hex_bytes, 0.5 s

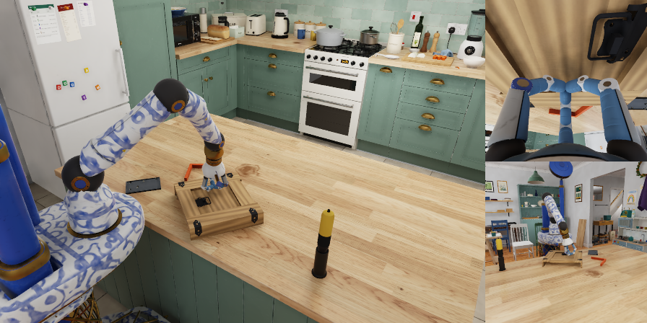R -121 808 1220, -8 97 25, -97 -13 21, 0, tips 0 -9 132, 6 4 132, -7 3 133. Base. Camera 868, 0 49 87, 100 0 0

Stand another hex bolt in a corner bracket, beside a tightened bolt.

76E85682B96BA8A777FFF800800800800800800800800800800800800
